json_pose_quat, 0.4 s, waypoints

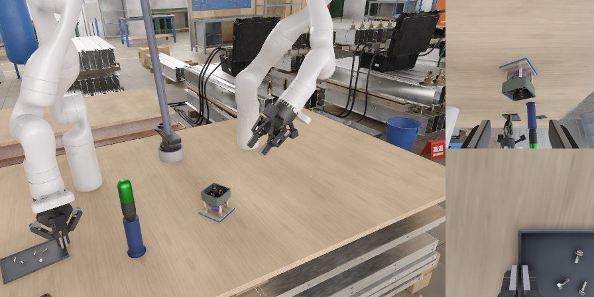R 369 -425 28, 1 -1 -100, 17 -99 1, 3. L 425 152 188, 1 -71 -71, 100 1 0, 60. Camera 1184 -330 605, -82 39 -43, 45 89 -3
{"right": {"position": [0.369, -0.425, 0.028], "rotation": [0.007, 0.996, 0.084, 0.005], "gripper": 0.003}, "left": {"position": [0.425, 0.152, 0.188], "rotation": [0.271, 0.652, 0.656, -0.268], "gripper": 0.060}}

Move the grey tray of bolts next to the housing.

{"right": {"position": [0.341, -0.264, 0.026], "rotation": [0.003, 0.997, 0.078, 0.001], "gripper": 0.000}}
